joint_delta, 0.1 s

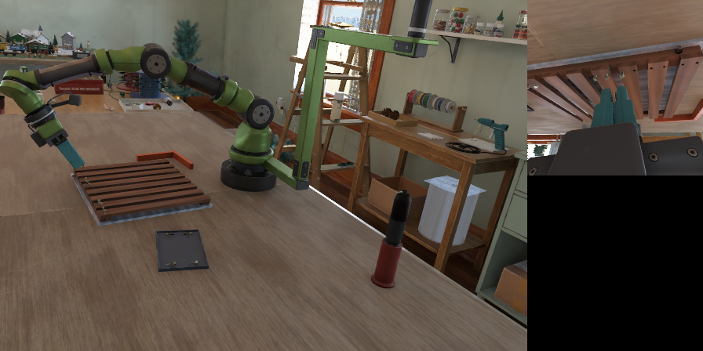R joints 4 61 -7 48 -39 129 -57, 470 -46 81, -52 10 -85, -1 -99 -12, 6. Camera 584 1042 476, -49 -80 -36, -87 48 11

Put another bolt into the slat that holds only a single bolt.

R511551470433480542545494
